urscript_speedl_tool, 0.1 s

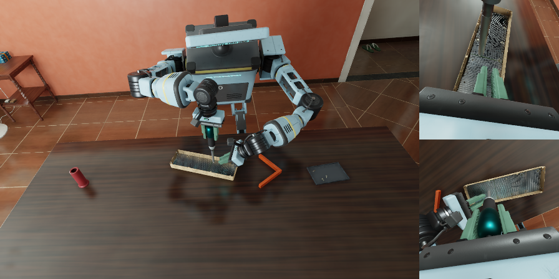R -48 660 703, 0 100 -1, -95 0 31, 34. L -9 827 716, -72 66 21, 27 0 96, 9. Base. Camera 887, -6 69 72, 100 8 0

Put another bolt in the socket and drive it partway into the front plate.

speedl(in_tool([0.038, 0.043, 0.065, 0.00, -0.01, -0.11]), a=5) # right
rq_move(209) # right
speedl(in_tool([-0.026, -0.024, 0.054, 0.02, -0.13, 0.03]), a=5) # left
rq_move(232) # left
set_base([0.000, 0.000, 0.00])
